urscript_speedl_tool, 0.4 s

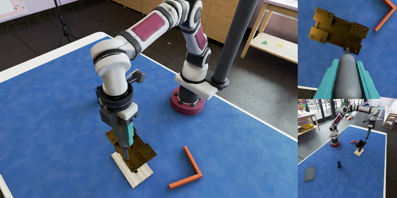R -58 438 274, 2 100 -2, 79 -3 -61, 33. Camera 724, 2 73 69, 100 -2 0

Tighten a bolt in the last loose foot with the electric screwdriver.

speedl(in_tool([0.001, -0.001, 0.002, 0.00, 0.00, 0.00]), a=5)
rq_move(181)
